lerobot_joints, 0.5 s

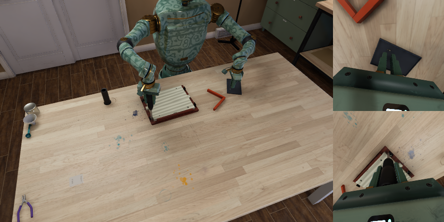R joints 109 46 -91 62 -127 116 8, 628 -393 164, 0 0 -100, -50 -87 0, 33. L joints 74 34 -62 94 110 -126 169, 549 190 41, 0 0 -100, -96 28 0, 11. Torso joints 212. Base. Camera 1466 -570 1030, -64 20 -74, 32 95 -1
{"right_j1.pos": 109.1, "right_j2.pos": 45.9, "right_j3.pos": -90.5, "right_j4.pos": 62.0, "right_j5.pos": -126.9, "right_j6.pos": 115.8, "right_j7.pos": 7.7, "right_grip.pos": 30, "left_j1.pos": 74.2, "left_j2.pos": 34.1, "left_j3.pos": -61.7, "left_j4.pos": 94.0, "left_j5.pos": 110.4, "left_j6.pos": -126.3, "left_j7.pos": 169.5, "left_grip.pos": 10, "t1.pos": 211.7, "forward.pos": 0.0, "left.pos": 0.0, "turn_left.pos": 0.0}

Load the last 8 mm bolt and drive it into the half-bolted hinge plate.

{"right_j1.pos": 112.4, "right_j2.pos": 45.2, "right_j3.pos": -91.8, "right_j4.pos": 60.7, "right_j5.pos": -127.0, "right_j6.pos": 119.1, "right_j7.pos": 5.3, "right_grip.pos": 0, "left_j1.pos": 72.6, "left_j2.pos": 32.4, "left_j3.pos": -58.3, "left_j4.pos": 93.4, "left_j5.pos": 111.2, "left_j6.pos": -130.4, "left_j7.pos": 145.2, "left_grip.pos": 10, "t1.pos": 212.7, "forward.pos": -0.1, "left.pos": 0.0, "turn_left.pos": 0.0}
